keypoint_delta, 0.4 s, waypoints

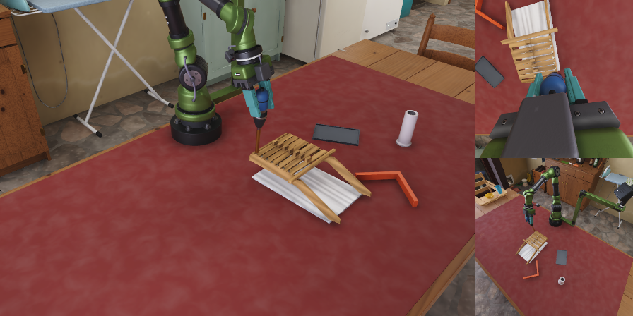R 66 526 959, 26 95 -15, -70 8 -71, 40. Camera 771, 0 58 82, 100 -1 0

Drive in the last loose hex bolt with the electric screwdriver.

R498501517473501457529493513
